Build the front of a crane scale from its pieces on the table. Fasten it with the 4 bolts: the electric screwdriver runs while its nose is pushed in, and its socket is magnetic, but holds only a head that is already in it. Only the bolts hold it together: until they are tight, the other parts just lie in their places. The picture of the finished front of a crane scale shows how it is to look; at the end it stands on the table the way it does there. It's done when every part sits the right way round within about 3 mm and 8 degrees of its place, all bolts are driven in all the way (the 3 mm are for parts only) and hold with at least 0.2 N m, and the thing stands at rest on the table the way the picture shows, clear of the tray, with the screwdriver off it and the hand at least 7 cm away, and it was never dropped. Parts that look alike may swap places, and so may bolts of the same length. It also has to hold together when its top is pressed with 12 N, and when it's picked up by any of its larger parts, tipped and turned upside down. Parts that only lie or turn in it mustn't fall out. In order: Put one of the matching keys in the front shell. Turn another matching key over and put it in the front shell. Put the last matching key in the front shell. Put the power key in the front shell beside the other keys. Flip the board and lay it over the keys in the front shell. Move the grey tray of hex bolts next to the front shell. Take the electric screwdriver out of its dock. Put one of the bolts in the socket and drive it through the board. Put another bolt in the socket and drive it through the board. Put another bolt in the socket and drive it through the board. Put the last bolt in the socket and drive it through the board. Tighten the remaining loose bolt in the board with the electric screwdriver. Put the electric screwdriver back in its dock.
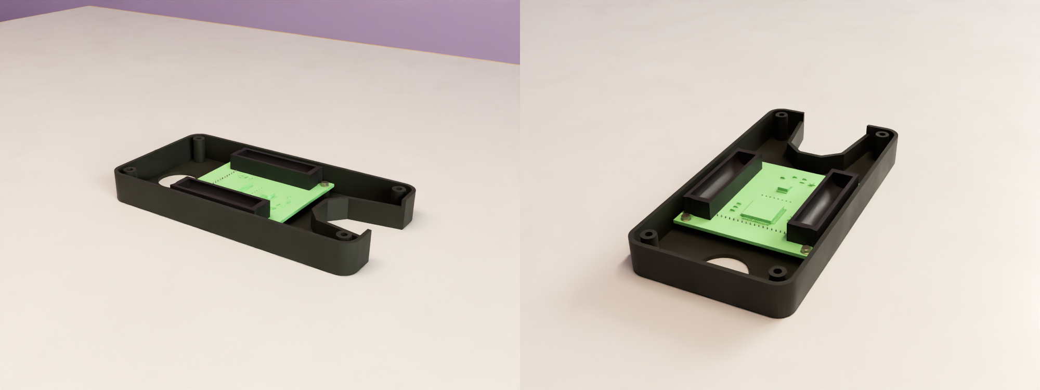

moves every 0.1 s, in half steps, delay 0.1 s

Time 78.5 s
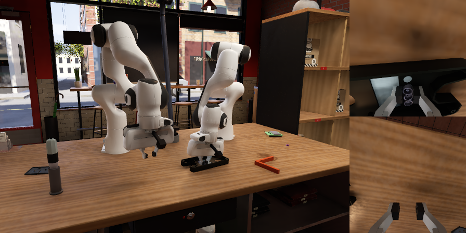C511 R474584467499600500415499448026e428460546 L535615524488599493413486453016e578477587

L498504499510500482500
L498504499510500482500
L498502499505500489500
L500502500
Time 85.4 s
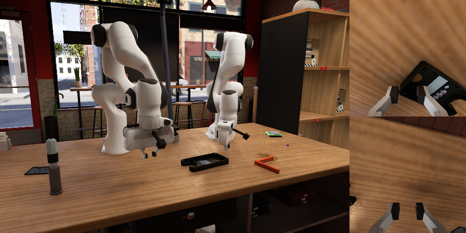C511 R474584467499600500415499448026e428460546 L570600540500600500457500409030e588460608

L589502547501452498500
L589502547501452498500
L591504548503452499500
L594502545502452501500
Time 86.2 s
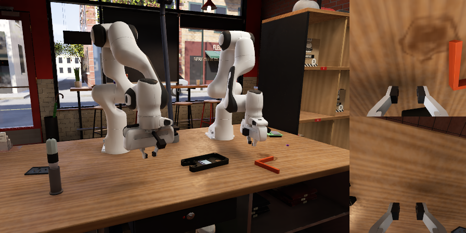C511 R474584467499600500415499448026e428460546 L608601559500600500528500404030e595456618

L594498545500452500500
L596502545500452500500
L596504545501452498500
L594504545503452499500
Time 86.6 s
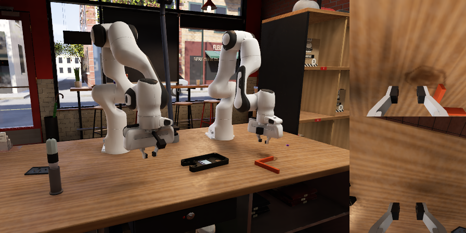C511 R474584467499600500415499448026e428460546 L628601569500600500560500420030e600456622

L591504546501452498500
L591504546501452498500
L591504548500452500500
L592504548500452500500
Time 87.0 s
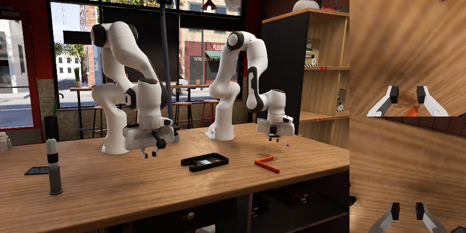C511 R474584467499600500415499448026e428460546 L647602579500600500584500446030e606457622

L589504547501454498500
L585502541501456498500
L568502534501464498500
L552504527500472500500
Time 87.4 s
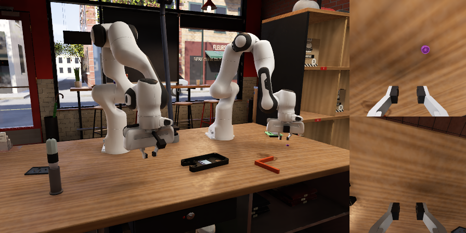C511 R474584467499600500415499448026e428460546 L666603588500600500597500478030e613459623

L536504518500482500500
L528502512501486498500
L517500507501490498500
L511500505500494500500
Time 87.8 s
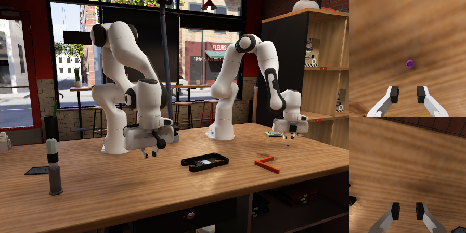C511 R474584467499600500415499448026e428460546 L675604593500600500600500494030e616461622

L507500503
hold
L500498500501500498500
hold
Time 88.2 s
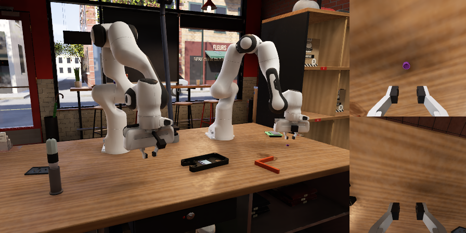C511 R474584467499600500415499448026e428460546 L677604594499600500600501497030e617461622

hold
hold
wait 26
L500502500500500500496
L500508504
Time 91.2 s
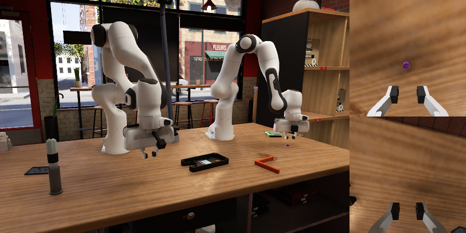C511 R474584467499600500415499448026e428460546 L676603594500600500600500497030e617461622

L498516510
L497526516
L497532518
L497534516499498502500
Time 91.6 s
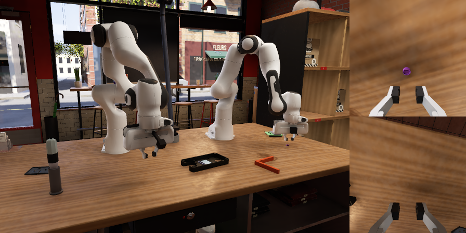C511 R474584467499600500415499448026e428460546 L676607596500600501600500497026e619462621

L500530511
L499526506
L499520502
L500514500
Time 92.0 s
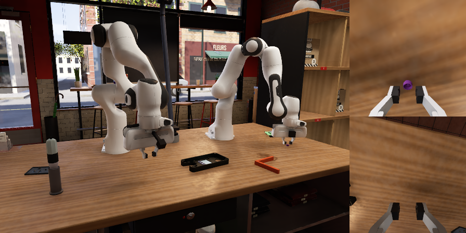C511 R474584467499600500415499448026e428460546 L676613598499600500600501497026e625466619

L500508500
L500504500
hold
hold
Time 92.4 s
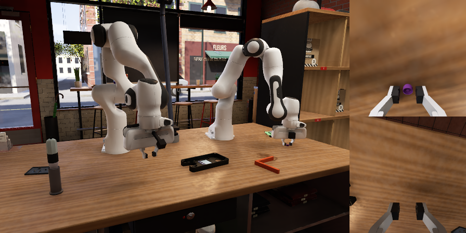C511 R474584467499600500415499448026e428460546 L676615598500600500600500498026e626467618

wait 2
L500500500500502500494
hold
L500500500500500500500
L500500500500500500494
hold
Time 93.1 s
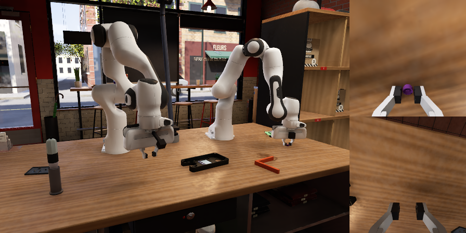C511 R474584467499600500415499448026e428460546 L676615598500600500600500497020e626467618

L500500500500500500495
hold
L500500500500500500495
L500500500500500500504
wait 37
L500498500
L500486500
L501472498
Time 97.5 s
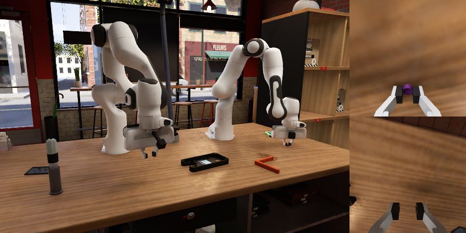C511 R474584467499600500415499448026e428460546 L676615598500600500600500497016e626467618

L499454497
L492446494500498500500
L464444478500496500500
L433452463502492501500
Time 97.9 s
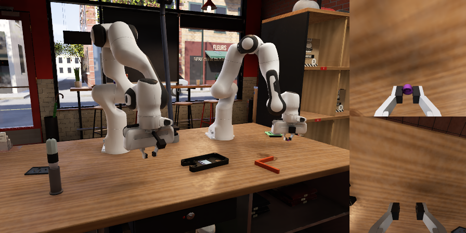C511 R474584467499600500415499448026e428460546 L674605597500600500600500498016e619462622

L413472454502492501500
L408492452500492500500
L406500451499492502500
L406498451499490502500
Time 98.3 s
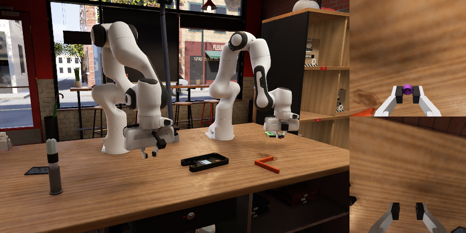C511 R475584467499600500415499448026e428460546 L656600587500600500600500505016e607456626

L402496449499490502500
L401496447499492502500
L404498444499492502500
L407500443500490500500
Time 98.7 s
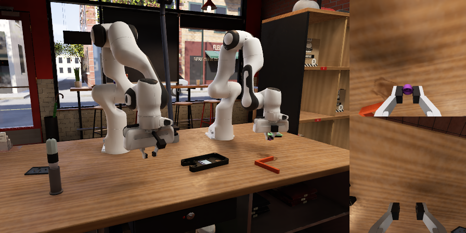C511 R474584467499600500415499448026e428460546 L636600576500600500599500512016e600455626

L406500445500490500500
L406500449499492502500
L406500449499492502500
L405500446499492502500
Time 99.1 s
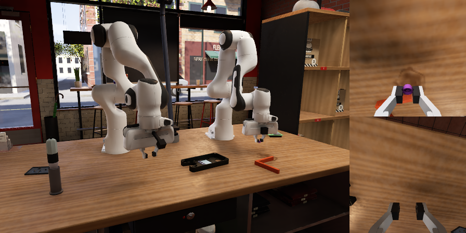C511 R474584467499600500415499448026e428460546 L616600565500600500598500520016e595455623

L404500444499492502500
L403500443499490502500
L402500445500490500500
L403498448499492502500
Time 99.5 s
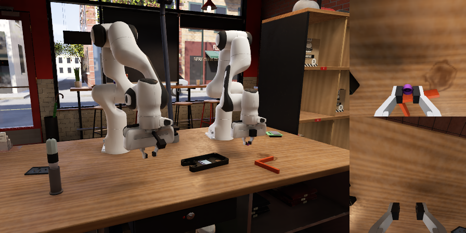C511 R474584467499600500415499448026e428460546 L596600554500600500596500528016e590456618

L405498448499492502500
L405500446499492502500
L405498446500490500500
L404496446499490502500
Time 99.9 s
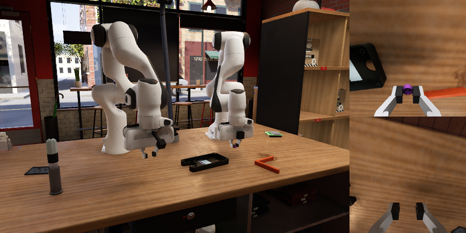C511 R474584467499600500415499448026e428460546 L576600543500600501594500534016e585458612

L404496444497492501500
L409498444499492502500
L408500445500490500500
L407502447500490500500
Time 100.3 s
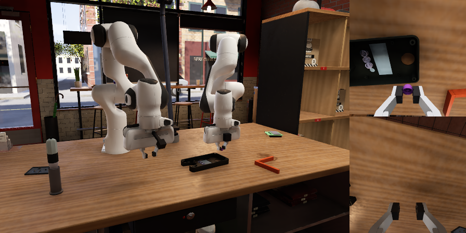C511 R474584467499600500415499448026e428460546 L556599531500600501591500541016e578462605

L413506454497492501500
L428512460497494501500
L450522474499496502500
L472528484
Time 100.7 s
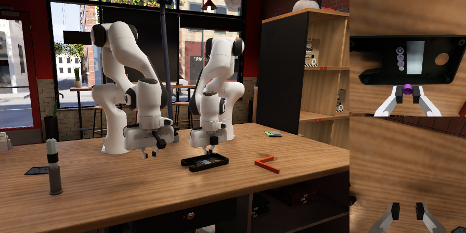C511 R474584467499600500415499448026e428460546 L539601522500600501589500546016e572468598

L491528492
L499524497498500499500
L503518499
L503512499
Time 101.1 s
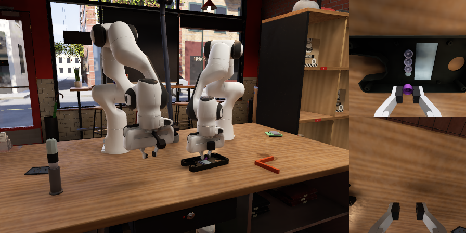C511 R474584467499600500415499448026e428460546 L537606520500600500588500547016e569472594

hold
L500502500
hold
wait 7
L500502500499500502500
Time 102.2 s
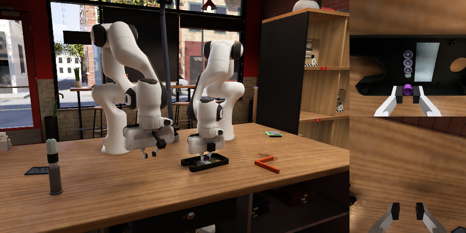C511 R474584467499600500415499448026e428460546 L537607520500600500588500547016e569473593

L500508500498500506500
L500514500495500511500
L500518500492500514500
L498520499491500516500
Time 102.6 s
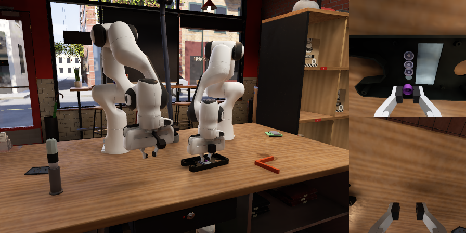C511 R474584467499600500415499448026e428460546 L537609520495600497588506547016e570474592

L498520499494498515500
L501516498495498511500
L501510498497500507500
L500508500
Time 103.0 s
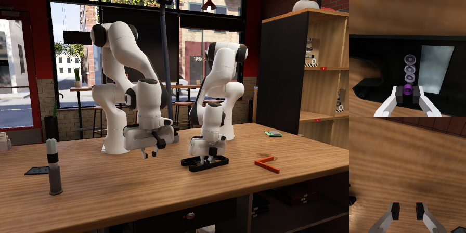C511 R474584467499600500415499448026e428460546 L537613520486599493587516547016e574476588

L502506501499500502500
L500506500
hold
L499504502
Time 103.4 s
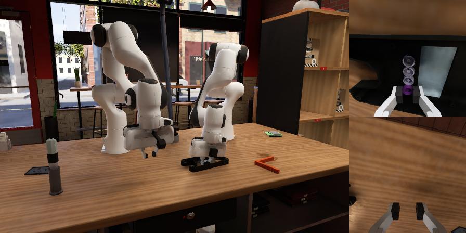C511 R474584467499600500415499448026e428460546 L537614520484598492587517547016e575477587

L501502503
L503504503
L504502502501500498500
L504502502502500494500
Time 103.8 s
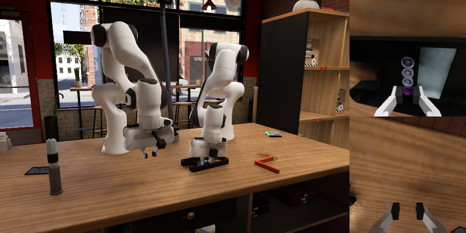C511 R474584467499600500415499448026e428460546 L537615520484598492587517546016e575477587

L502502501505500489500
L500502500508500486500
L498504499510500482500
L498504499510500482500
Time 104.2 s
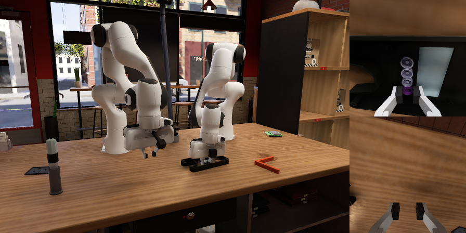C511 R474584467499600500415499448026e428460546 L537615520493600497588508547016e571477588

L498502499505500489500
L500502500
hold
hold
